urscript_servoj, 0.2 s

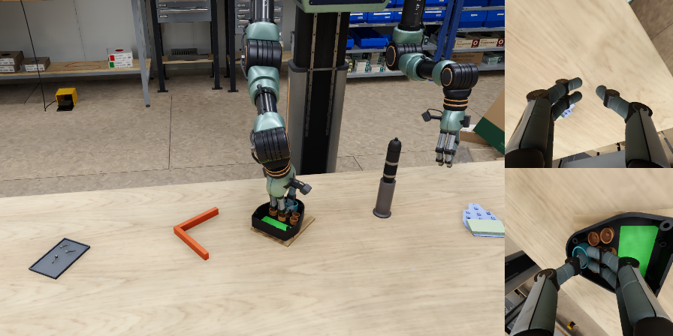R joints 35 7 44 19 -97 40, 512 -245 48, -29 26 -92, 64 -66 -39, 0, tips 0 -10 146, 12 4 145, -12 5 146. L joints -6 -1 109 -1 -93 -49, 423 234 89, 18 0 -98, -65 75 -12, 20, tips 0 19 145, 12 -18 146, -12 -18 146. Torso joints 811. Base. Camera 1406 -475 720, -84 13 -52, 15 99 0
servoj([0.6057, 0.1182, 0.7666, 0.3339, -1.6999, 0.6964]) # right
rq_move(255) # right
set_thumb([0.000, -0.010, 0.146]) # right
set_index([0.012, 0.004, 0.145]) # right
set_middle([-0.012, 0.005, 0.146]) # right
servoj([-0.1103, -0.0154, 1.9097, -0.0155, -1.6175, -0.8497]) # left
rq_move(215) # left
set_thumb([0.000, 0.019, 0.145]) # left
set_index([0.012, -0.018, 0.146]) # left
set_middle([-0.012, -0.018, 0.146]) # left
set_torso([0.811])
set_base([0.000, 0.000, 0.0000])

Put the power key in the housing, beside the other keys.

servoj([0.6072, 0.1169, 0.7582, 0.3311, -1.6906, 0.6945]) # right
set_thumb([0.000, 0.003, 0.139]) # right
set_index([0.012, -0.004, 0.143]) # right
set_middle([-0.012, -0.002, 0.142]) # right
servoj([-0.1094, -0.0154, 1.9081, -0.0156, -1.6175, -0.8495]) # left
set_index([0.012, -0.017, 0.146]) # left
set_middle([-0.012, -0.017, 0.146]) # left
